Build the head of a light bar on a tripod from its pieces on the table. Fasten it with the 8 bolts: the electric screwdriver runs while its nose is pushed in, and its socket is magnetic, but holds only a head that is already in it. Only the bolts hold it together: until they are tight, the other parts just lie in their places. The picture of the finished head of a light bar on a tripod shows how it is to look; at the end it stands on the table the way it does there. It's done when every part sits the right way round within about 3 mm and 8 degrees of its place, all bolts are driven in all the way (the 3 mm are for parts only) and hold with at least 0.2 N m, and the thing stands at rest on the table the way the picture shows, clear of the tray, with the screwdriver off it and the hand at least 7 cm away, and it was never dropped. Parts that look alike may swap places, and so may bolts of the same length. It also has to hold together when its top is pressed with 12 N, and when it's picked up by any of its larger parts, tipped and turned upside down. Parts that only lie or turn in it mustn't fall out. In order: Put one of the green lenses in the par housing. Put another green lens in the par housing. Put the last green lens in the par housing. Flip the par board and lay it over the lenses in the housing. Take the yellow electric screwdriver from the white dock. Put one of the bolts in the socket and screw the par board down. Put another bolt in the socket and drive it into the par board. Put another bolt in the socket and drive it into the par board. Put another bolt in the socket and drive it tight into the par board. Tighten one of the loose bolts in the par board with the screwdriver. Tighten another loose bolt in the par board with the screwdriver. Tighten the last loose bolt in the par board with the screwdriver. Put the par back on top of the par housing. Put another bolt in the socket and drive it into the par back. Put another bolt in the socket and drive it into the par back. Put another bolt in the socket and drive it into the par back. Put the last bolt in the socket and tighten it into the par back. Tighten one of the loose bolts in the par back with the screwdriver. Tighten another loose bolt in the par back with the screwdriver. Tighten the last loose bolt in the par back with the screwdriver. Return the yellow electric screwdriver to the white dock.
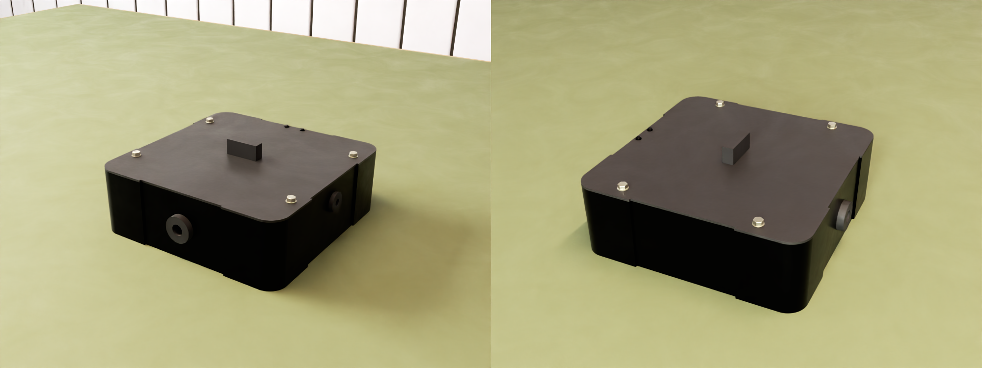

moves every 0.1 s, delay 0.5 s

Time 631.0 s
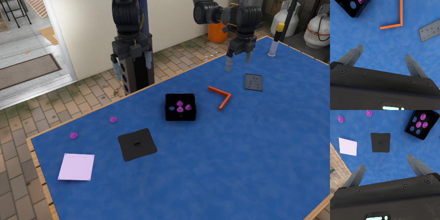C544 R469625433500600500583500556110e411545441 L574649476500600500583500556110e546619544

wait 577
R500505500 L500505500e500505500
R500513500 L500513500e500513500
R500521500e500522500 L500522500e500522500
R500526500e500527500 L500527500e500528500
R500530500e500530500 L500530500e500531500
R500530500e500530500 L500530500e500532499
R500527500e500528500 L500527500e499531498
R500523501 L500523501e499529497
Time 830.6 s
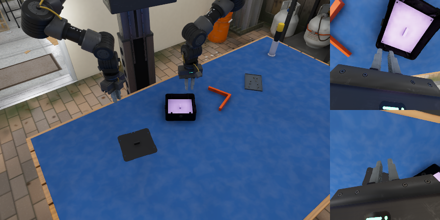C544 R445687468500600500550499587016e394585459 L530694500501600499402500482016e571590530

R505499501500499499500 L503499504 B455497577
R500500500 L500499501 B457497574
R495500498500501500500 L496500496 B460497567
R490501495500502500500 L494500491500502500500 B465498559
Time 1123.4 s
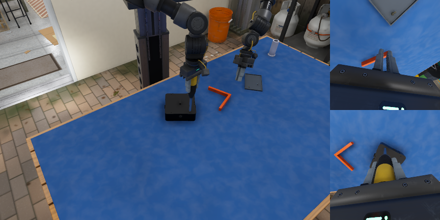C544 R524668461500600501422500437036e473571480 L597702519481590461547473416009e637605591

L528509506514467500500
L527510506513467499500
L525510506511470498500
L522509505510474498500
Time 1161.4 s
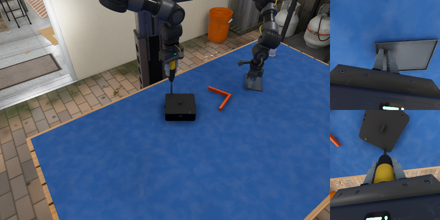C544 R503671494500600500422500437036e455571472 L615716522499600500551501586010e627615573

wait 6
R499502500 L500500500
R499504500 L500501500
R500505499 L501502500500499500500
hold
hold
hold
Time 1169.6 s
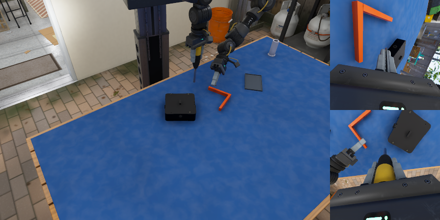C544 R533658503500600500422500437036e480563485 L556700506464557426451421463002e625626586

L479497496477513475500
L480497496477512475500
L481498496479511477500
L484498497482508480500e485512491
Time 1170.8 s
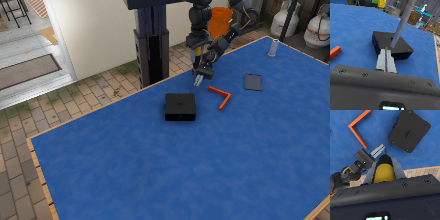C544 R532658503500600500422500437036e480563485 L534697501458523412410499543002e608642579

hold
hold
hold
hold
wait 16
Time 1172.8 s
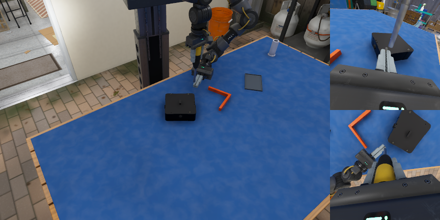C544 R533658503500600500422500437036e480563485 L534697501458523412410501544002e608642579

R500499499
R501501497501500499500
R502502496502500498500
R501503494502500498500
R501504495
R501504498501500499500
R501504500
R500504500
R500505500
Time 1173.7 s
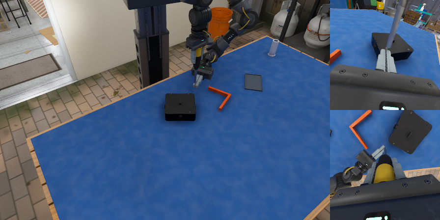C544 R533659500502600502423503437036e479564484 L534697501458523412410501544002e608642579

R499506500 L499497500
R499506499501500499500
R497505496503500497500
R495505492506500496500
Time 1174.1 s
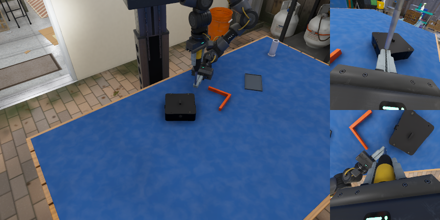C544 R533661500502600503422503437036e479566484 L534697501458523412410501543002e608642579

R494505491508500495500
R495505490508500496500
R496505491507500496500
R497505493506500496500
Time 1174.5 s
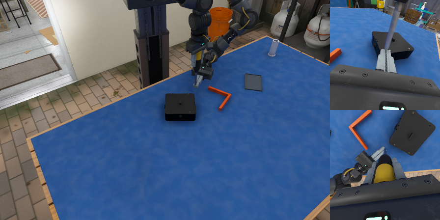C544 R533662499503600505423506437036e477567482 L534697502458524412410501543002e608642579

R498504497
R499502500
R499499501
R500498501500501500500
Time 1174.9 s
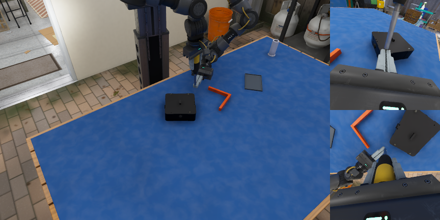C544 R531663495509598517423518438036e469570478 L534697501458524412410501543002e608642579

hold
R500501500500500500500
hold
hold
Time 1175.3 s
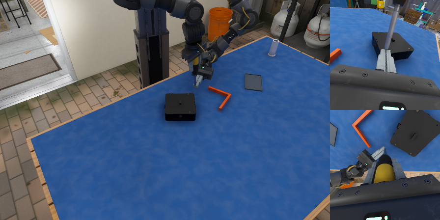C544 R530662494511597520424521439036e466570476 L534697501458524412410501543001e608642579

hold
hold
hold
hold
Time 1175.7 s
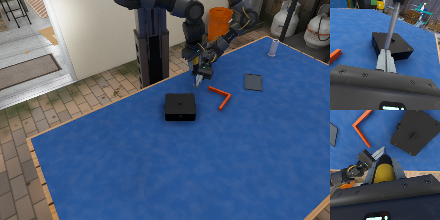C544 R530662494510597521424521439036e466570476 L534697501458523412410501543001e608642579

R499500501
R499498502499500500500
R500495503498500501500e504492502
R501493506495500502500
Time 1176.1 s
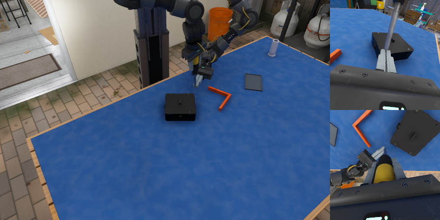C544 R530662494510597521424521439036e466570476 L534697501458523412410501543001e608642579

R503491514490500505500
R504491520487500507500
R505493520488500506500 L500501501
R504496514491500504500
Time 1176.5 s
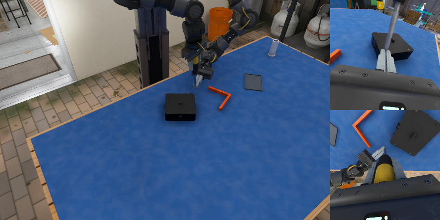C544 R530661494510598519423520439036e467569477 L534696501458523412410500544001e608642579

R501497506495500502500
hold
R499499500
hold
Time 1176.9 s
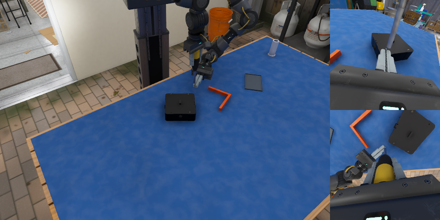C544 R532658502502600502422503437036e477564483 L534697501458522412410501544002e608642579

hold
hold
hold
L500500500
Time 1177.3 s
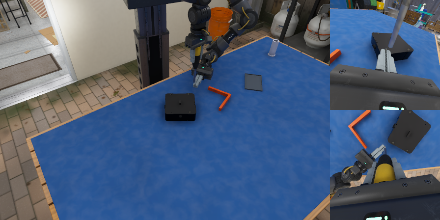C544 R532658502501600499422500437036e480563485 L533697501458523412410501544002e607642579

hold
hold
hold
hold
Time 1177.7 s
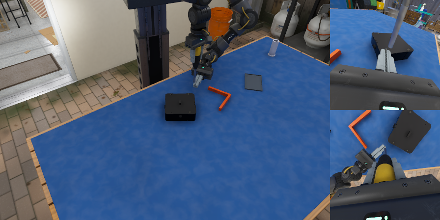C544 R532658503501600499422500437036e480563485 L534697501458523412410501544002e607642579

hold
hold
hold
hold
hold
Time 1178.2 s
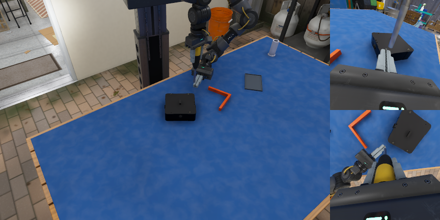C544 R532658503501600499422500437036e480563485 L534697501458523412410501544002e608642579

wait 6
R499499498501496500500
R498500496503489499500
R498501494505483497500
R498501493506479496500
R497501491506476495500
R497501491505475494500
R497501491505475493500
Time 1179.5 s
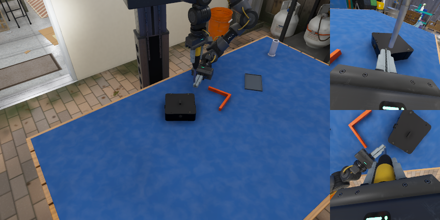C544 R532659502501600502429503429036e479563484 L534697501458523412410501544002e608642579

R497501491505476493500
R497502491505476493500
R497502492504476492500e490498495
R497502492504476492500 Le501501499
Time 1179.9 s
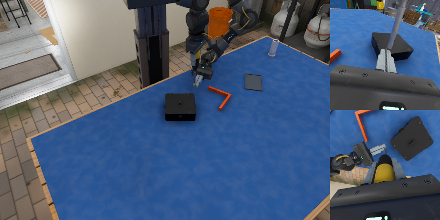C544 R531660498507599512458513410036e473563480 L534697501458523412410501544002e608642579

R497501492504476491500
R497502492504477490500 L500499501
R498500491503478490500 L500498500
R497503494502483492500
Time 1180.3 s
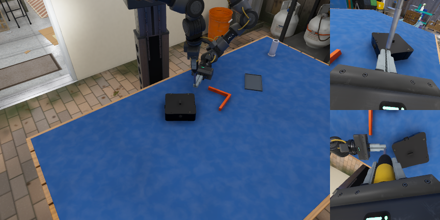C544 R530661495511597520488522403036e467563477 L534697501458523412410501544002e607642579

R498503497501489495500
R499503500501495498500
R500502501
R501501502501507502500
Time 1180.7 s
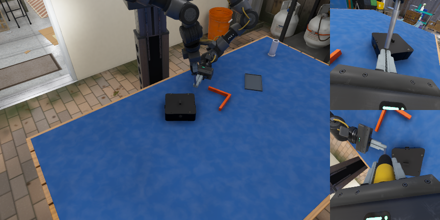C544 R529662491515594530524526406036e463564475 L534697501458523412410501543002e608642579

R501501501503518506500
R501501501504525508500
R500501501505527509500 L499498499
R500501500505527509500
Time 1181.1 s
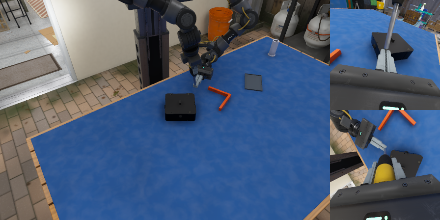C544 R529663491516593533535526410036e462565475 L534697502458523412410501544002e608642579

R500501500505527508500
R500501500504527509500
R501501501504526509500e500506500
R501501501504526509500
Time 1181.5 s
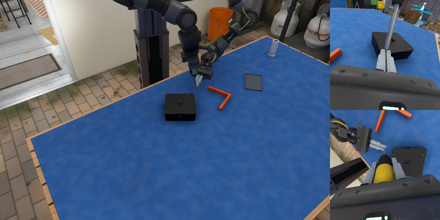C544 R529663491516593532498533406036e462568475 L534697502458523412410501544002e608642579

R500501502504526508500
R499501501505527508500
R499500500505526508500
R500499501502519507500
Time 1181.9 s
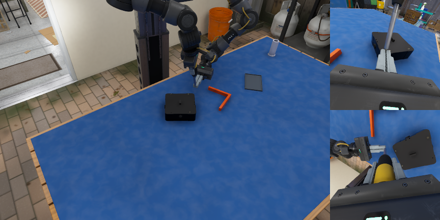C544 R529664490516593532463536414036e461571474 L534697501458523412410501543002e608642579

R502498504497509505500
R503500506
R502503505
R501504505498500501500
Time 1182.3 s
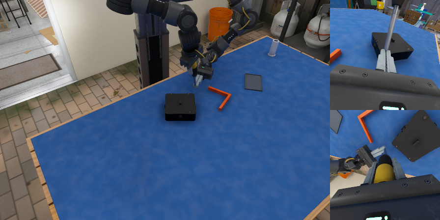C544 R528664490516593532431534437036e460574474 L534697501458523412410501543001e608642579

R502502505496500501500
R502500506494500502500
R503500507494500502500
R502501506496500502500
